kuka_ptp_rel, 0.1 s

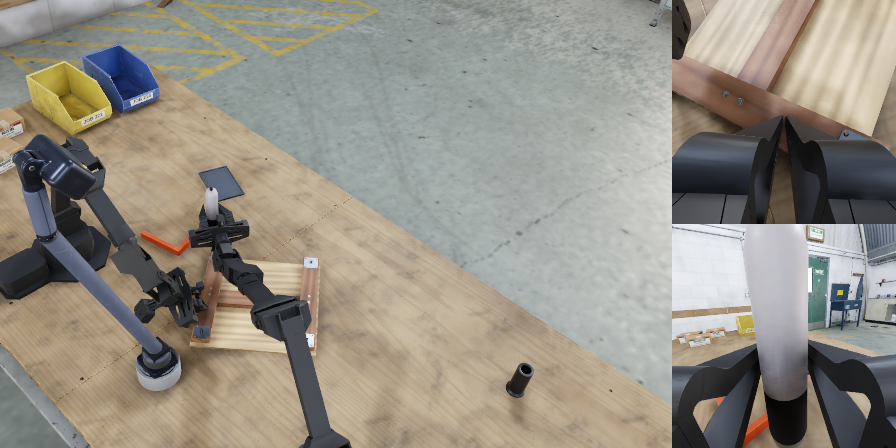R joints 69 44 72 -167 29 -12, 335 200 187, 45 89 6, 89 -45 0, 32. L joints 90 19 107 -43 54 -93, 174 47 50, 55 -13 -82, -44 -89 -15, 2. Camera -453 -778 1339, 59 43 -69, 66 -74 10

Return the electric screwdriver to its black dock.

R: PTP_REL {A1 0.00, A2 -0.07, A3 0.00, A4 0.02, A5 0.00, A6 -0.01}
R: GRIP(21.1)
L: GRIP(3.1)
